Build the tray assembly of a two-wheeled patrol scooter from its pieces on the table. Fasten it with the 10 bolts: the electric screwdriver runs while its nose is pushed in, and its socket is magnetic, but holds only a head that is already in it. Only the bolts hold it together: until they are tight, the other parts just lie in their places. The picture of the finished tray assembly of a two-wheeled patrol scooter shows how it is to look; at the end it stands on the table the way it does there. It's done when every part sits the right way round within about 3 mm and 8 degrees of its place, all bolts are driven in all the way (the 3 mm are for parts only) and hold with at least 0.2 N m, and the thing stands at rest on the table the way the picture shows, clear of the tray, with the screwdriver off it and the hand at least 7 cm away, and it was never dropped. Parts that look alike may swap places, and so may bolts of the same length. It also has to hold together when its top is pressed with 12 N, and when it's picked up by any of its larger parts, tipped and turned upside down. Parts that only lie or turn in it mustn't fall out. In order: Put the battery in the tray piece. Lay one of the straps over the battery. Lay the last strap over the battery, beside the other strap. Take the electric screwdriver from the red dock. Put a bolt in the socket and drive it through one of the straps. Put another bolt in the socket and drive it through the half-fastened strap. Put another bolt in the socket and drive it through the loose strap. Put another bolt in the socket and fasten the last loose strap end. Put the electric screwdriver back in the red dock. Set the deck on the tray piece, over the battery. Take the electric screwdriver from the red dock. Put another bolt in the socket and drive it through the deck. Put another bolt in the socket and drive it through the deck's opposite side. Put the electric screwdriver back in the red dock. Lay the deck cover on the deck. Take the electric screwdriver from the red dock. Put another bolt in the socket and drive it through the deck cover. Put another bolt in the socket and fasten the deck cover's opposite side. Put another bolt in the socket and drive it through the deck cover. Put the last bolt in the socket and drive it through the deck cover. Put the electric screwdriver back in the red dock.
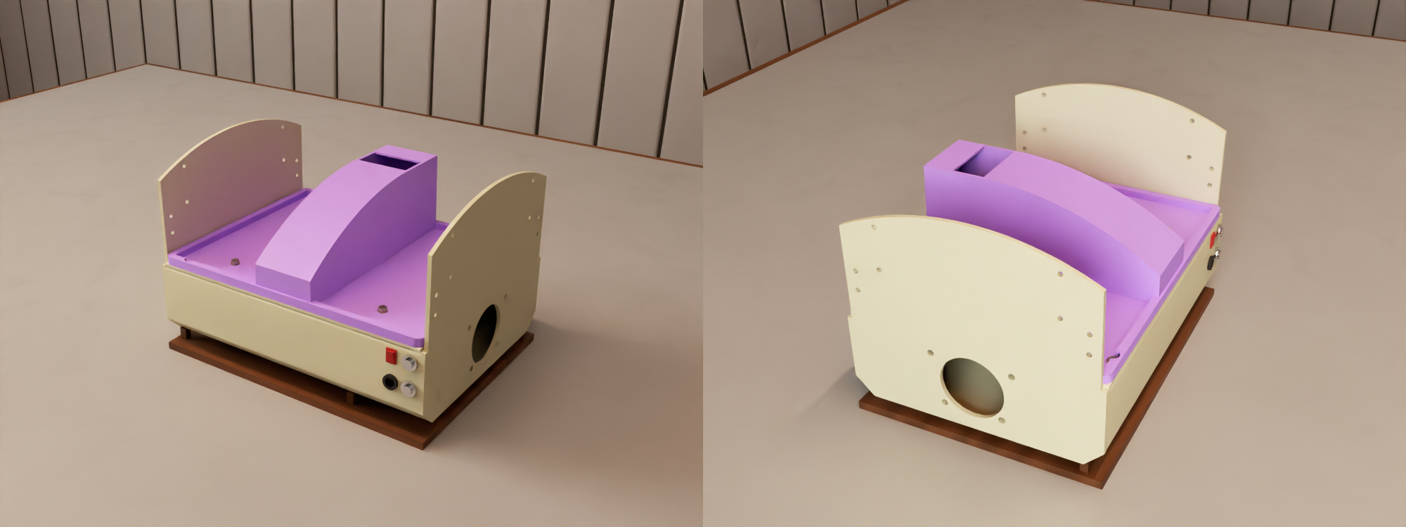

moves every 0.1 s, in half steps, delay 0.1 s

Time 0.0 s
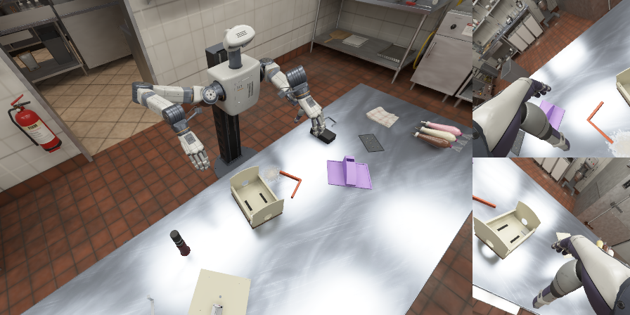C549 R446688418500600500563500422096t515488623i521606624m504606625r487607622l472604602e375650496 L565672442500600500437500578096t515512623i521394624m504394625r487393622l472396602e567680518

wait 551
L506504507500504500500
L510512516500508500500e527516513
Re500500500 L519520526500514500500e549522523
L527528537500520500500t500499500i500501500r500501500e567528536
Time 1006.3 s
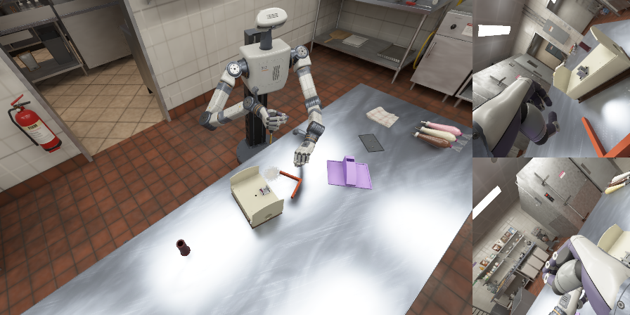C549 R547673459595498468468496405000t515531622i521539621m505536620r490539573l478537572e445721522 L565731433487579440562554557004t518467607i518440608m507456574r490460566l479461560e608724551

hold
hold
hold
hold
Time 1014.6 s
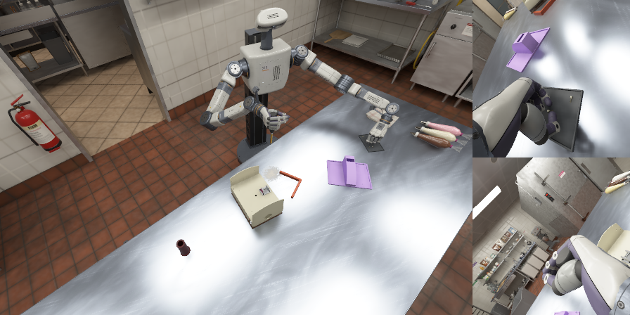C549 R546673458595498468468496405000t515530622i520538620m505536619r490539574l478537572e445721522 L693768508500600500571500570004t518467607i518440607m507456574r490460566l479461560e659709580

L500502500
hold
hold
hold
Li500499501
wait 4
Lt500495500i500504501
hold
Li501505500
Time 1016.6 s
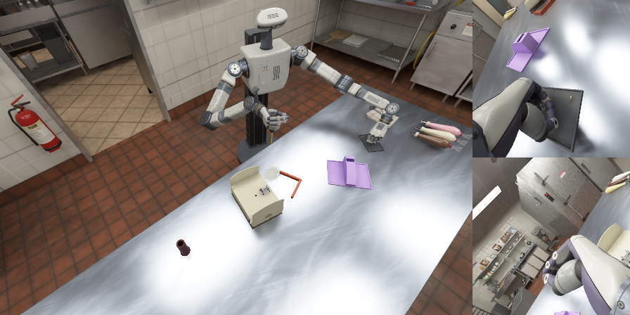C549 R546673458595498468468496405000t515530622i520538620m505536619r490539574l478537572e445721522 L693768508500600500571500570000t518461607i519448608m507456573r490460565l478461559e659709580

Lt500500501i500499500m500500501r500500501l500500501
Lt500502500i500497500
Lt500505500i499495500
Lt500508501i499491500
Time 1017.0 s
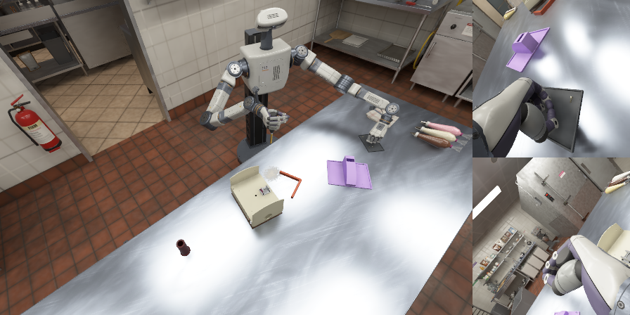C549 R546673458595498468468496405000t515530622i520538620m505536619r490539574l478537572e445721522 L693768508500600500571500570000t518463606i519446607m507456574r490460566l478461560e659709580

Lt500508502i498491501
Lt500506501i499492501
Lt500505500i499495501l501500500
L500500500t500501499i500499500
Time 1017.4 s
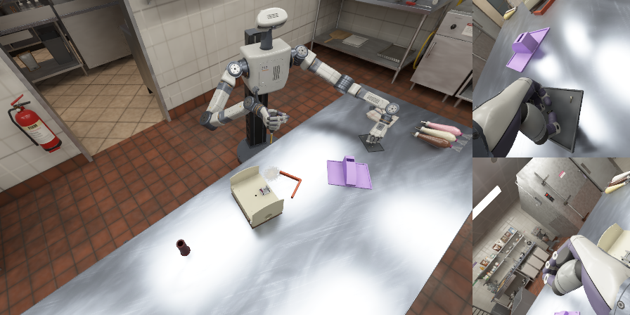C549 R546673458595498468468496405000t515530622i520538620m505536619r490539574l478537572e445721522 L693768508500600500571500570007t517469607i518437608m507456574r490460566l478461560e659709580

L497496501t500496498i500504499m499500499r500500499l501500499
L497488501t501492498i501506498m500500497r500500497l500500497
L498480499t501492498i501507498l500500497
L500472500m500500497r500500497
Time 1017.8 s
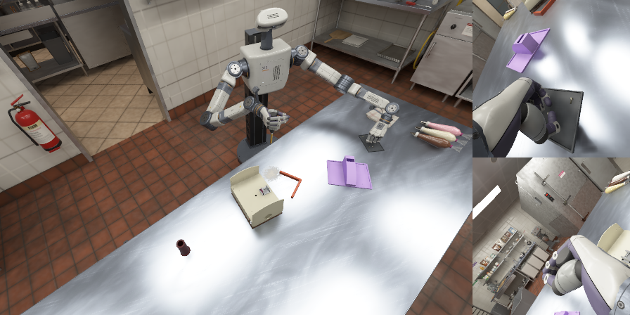C549 R546673458595498468468496405000t515530622i520538620m505536619r490539574l478537572e445721522 L693767508500600500571500570001t518465605i518441606m506456572r490460564l479460558e659710581

L502468501m500500497r500500497l501499498
L502468501t499505502i499496502m500500502r500500502l500500502e510484507
L502470501m500501504r500500502l500501503
L502476501
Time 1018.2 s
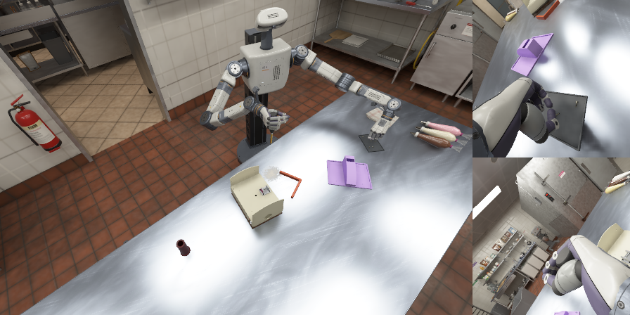C549 R546673458595498468468496405000t515530622i520538620m505536619r490539574l478537572e445721522 L693760508500600500571500570000t518464605i519442607m507456571r490460563l479460557e661708583

L500482500m500500502r500500502
L501490498
hold
hold
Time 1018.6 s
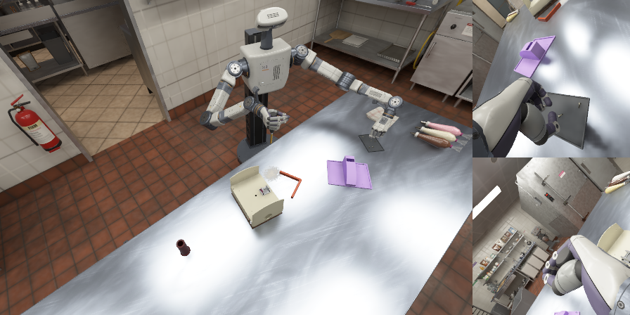C549 R546673458595498468468496405000t515530622i520538620m505536619r490539574l478537572e445721523 L693757507500600500571500570004t517467606i518440608m507457574r490460566l479461559e662706584

Lr500499500
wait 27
Ri495487491
hold
hold
hold
hold
hold
hold
hold
hold
hold
hold
Rt503516495
hold
hold
hold
hold
hold
hold
hold
hold
hold
hold
hold
L500498500
L502496501499496502500
L502498501499492502500
L503502499500490500500
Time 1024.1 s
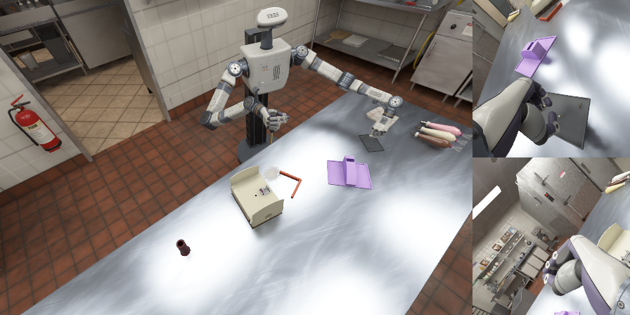C549 R546673458595498468468496405000t515530622i520538620m505536619r490539574l478537572e445721523 L693757507499600500570501572004t517467606i518440608m507457574r490460566l479461559e662706584

L503508499500488500500
L503510499500488500500
L503512499500490500500
L500514500
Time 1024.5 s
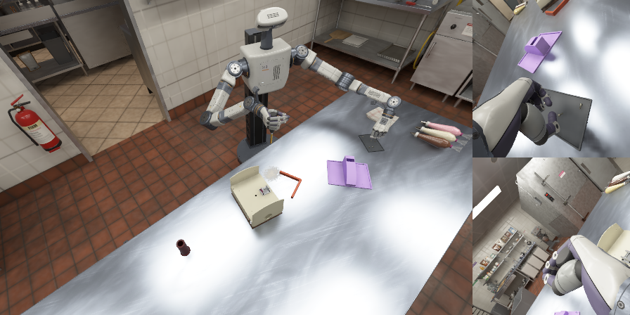C549 R546673458595498468468496405000t515530622i520538620m505536619r490539574l478537572e445721523 L694758507499600500563500577004t517467606i518440608m507457574r490460566l479461559e662708586

L498514499
L498508499
hold
hold
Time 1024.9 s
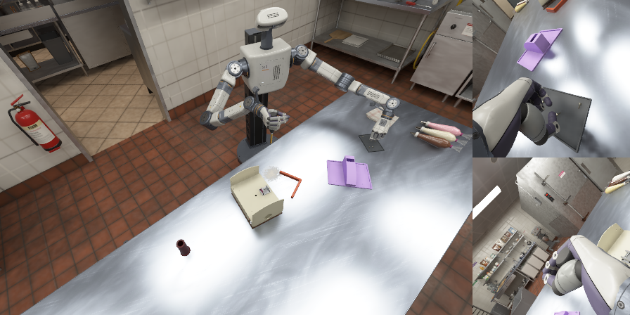C549 R546673458595498468468496405000t515530622i520538620m505536619r490539574l478537572e445721523 L694761507499600500562500578004t517467606i518440608m507457574r490460566l479461559e662709586

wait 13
L500504500
L501510503
L501518503
L501526503
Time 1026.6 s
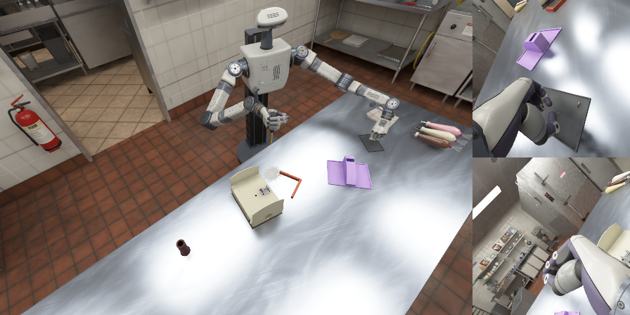C549 R546673458595498468468496405000t515530622i520538620m505536619r490539574l478537572e445721523 L694762507499600500562500578004t517467606i518440608m507457574r490460566l479461559e662710586

L501528503
L501524503
L499518502
L499510502
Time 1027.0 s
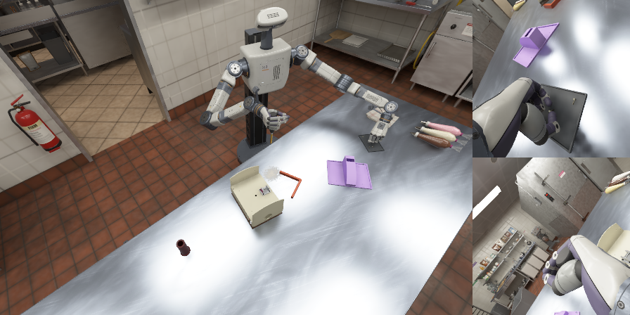C549 R546673458595498468468496405000t515530622i520538620m505536619r490539574l478537572e445721523 L694767508499600500562500578004t517467606i518440608m507457574r490460566l479461559e660711585

L500506500
L500504500
hold
Li500499501
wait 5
Lt500500501
Li499498502
Lt500498500i499501501
Lt500495500i500504501
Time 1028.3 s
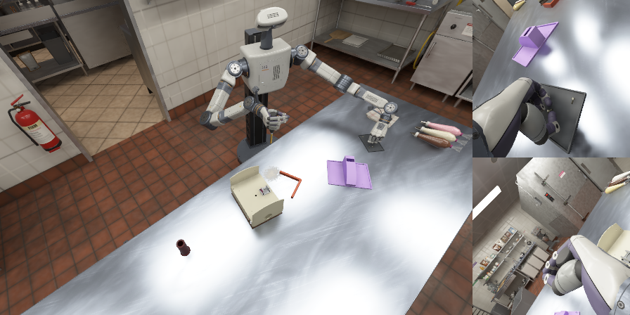C549 R546673458595498468468496405000t515530622i520538620m505536619r490539574l478537572e445721523 L694768508499600500562501578003t517466607i518440608m507457574r490460566l479461559e660711585

Li500505500
Li501505500
Li501505500
L501500503t500499500i500504500
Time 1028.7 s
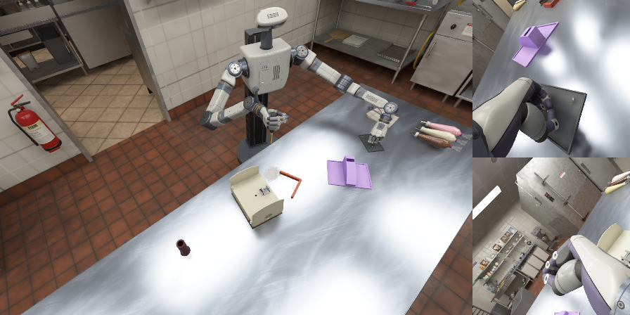C549 R546673458595498468468496405000t515530622i520538620m505536619r490539574l478537572e445721523 L694768507499600500562501578000t517462606i519445607m507457574r490460566l479461559e660711585

Lt500499500i500503500
L500504500t500497500i500502500
Rt504517495 Lt500496500i500500501
Lt500499499i500501500m499500499
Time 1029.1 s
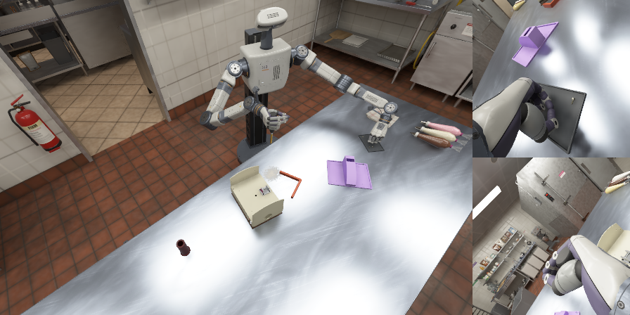C549 R546673458595498468468496405000t515530622i520538620m505536619r490539574l478537572e445721523 L694768508499600500562501578000t517461607i519448608m507457574r490460566l479461559e660711585

Li500501499m500500498r500500498l500499498
L500504500m500500497
L502502501r500500497
L501496503m500500498l501500499
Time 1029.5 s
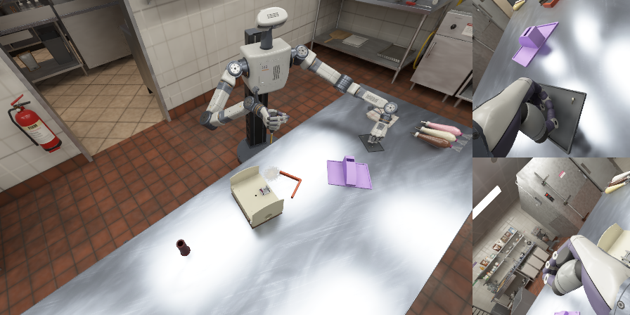C549 R546673458595498468468496405000t515530622i520538620m505536619r490539574l478537572e445721523 L694768507499600500562501578000t517461606i519448607m507457572r490460564l478460558e660711585

L499492502
L500484500
L500476500
L502474501
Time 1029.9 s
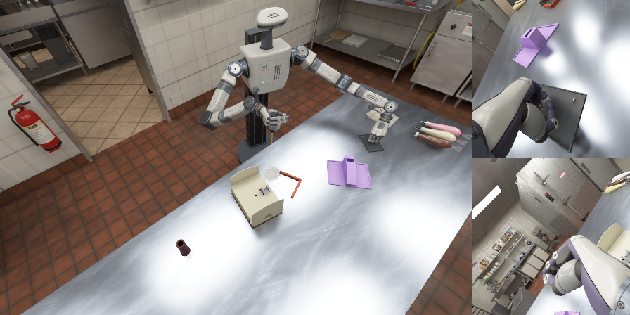C549 R546673458595498468468496405000t515530622i520538620m505536619r490539574l478537572e445721523 L694766508499600500562500578000t517461606i519448607m507457571r490460563l479460557e660711586

L501478503
L500482500
L500488500
hold
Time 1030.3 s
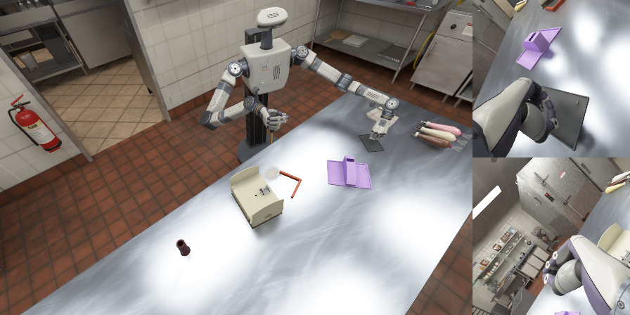C549 R546673458595498468468496405000t515530622i520538620m505536619r490539574l478537572e445721523 L694762508499600500562500578000t517461606i519448607m507457571r490460563l479460557e662710587

L499498502
hold
hold
hold
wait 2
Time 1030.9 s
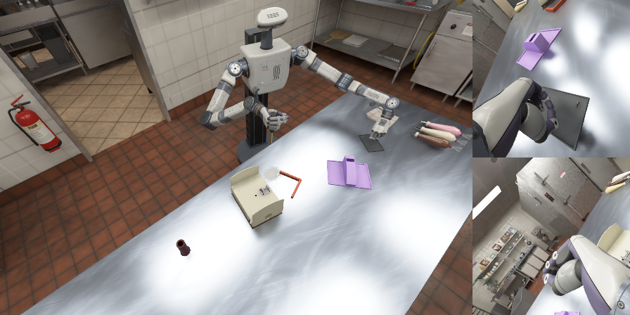C549 R546673458595498468468496405000t515530622i520538620m505536619r490539574l478537572e445721523 L694761508499600500562500578000t517461606i519448607m507457571r490460563l479460557e662710587

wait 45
L500498500498500499500
R504500500502498501500 L498488499497500496500
R512504499504494502500 L494476499497502496500
R522512499505492503500 L488460501494504495500
R529520498505488504500 L485446499491506491500
